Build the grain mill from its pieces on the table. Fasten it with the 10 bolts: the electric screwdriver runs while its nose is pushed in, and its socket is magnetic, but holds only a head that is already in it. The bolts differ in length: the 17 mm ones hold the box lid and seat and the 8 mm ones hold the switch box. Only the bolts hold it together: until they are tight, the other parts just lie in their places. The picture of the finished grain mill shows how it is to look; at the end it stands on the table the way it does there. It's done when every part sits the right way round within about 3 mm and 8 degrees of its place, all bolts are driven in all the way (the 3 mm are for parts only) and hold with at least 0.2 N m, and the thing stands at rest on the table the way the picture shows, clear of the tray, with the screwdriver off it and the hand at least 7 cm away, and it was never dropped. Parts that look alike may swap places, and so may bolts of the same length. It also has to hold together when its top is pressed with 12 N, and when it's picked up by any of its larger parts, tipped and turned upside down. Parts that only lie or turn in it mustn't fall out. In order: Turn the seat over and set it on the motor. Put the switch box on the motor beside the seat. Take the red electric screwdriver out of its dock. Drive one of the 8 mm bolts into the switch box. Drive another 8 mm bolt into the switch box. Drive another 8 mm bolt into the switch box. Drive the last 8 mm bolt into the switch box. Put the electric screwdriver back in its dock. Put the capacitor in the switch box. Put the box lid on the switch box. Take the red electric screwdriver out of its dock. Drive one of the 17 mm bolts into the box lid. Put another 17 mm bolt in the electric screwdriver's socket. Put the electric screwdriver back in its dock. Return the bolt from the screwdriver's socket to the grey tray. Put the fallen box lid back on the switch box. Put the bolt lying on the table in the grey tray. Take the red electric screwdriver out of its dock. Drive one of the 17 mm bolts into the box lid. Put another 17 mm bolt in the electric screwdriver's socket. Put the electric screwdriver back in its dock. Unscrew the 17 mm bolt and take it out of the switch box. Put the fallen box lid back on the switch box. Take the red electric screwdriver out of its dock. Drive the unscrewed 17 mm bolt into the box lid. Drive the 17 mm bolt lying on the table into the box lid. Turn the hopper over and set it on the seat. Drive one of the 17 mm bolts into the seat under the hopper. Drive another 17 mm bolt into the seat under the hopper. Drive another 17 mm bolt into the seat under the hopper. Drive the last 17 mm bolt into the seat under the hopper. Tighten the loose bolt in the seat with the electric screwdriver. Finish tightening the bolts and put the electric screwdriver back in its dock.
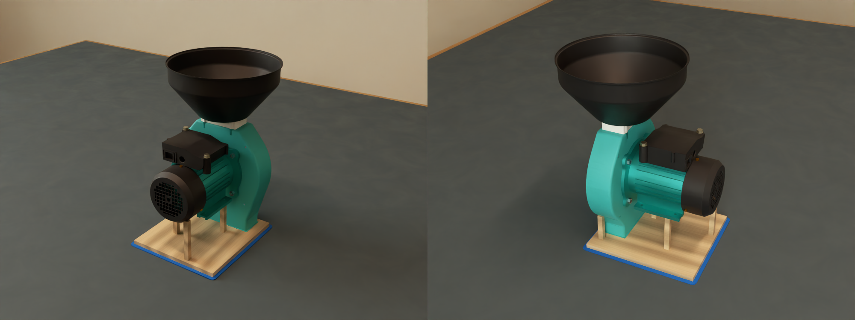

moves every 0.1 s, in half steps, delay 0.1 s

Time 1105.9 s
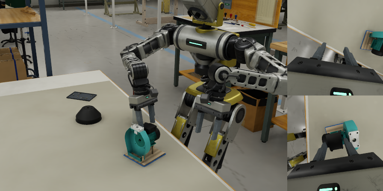C522 R505648534515598486431500427055e486600613 L554636492485598486433500574057e632598515

R496474502
R496468502
R496468504
R496474502
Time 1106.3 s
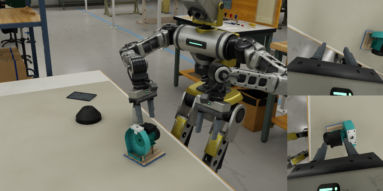C522 R504642535515598486431500427055e485598613 L554636492485598486433500574057e632598515

R496482502
R498488502
hold
hold
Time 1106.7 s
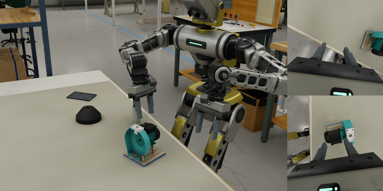C522 R504639535515598486431500427055e484596614 L554636492485598486432500574057e632598515

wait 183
R497500506500498502500 L499500506500502500500
R492502517500494502500e486496514 L494500515500506500500
R484508532498488502496 L483500530502510502500
R470512552498482504500 L472500550502518502500
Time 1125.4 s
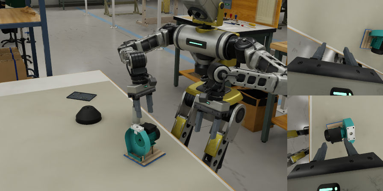C522 R502639539514598486435499424053e481596617 L553636495483598487436499577057e631598515

R460518571498476504500 L461498565502524504500
R457520582498470504500 L455498578504528504500
R456522586499470506494 L452498586504530504500
R452522586501470506500e457506582 L452500588503530506500
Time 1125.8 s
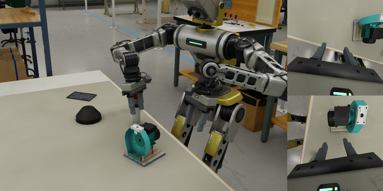C522 R493643557513598487452495412045e470601633 L543636512479598493453496588057e625601514

R450520588501468506500 L454500588503530506500
R452518586501468506500 L454500586503530506500
R454518586501470506494 L454498586503530508500
R454518588499470506500 L456498584503530508500
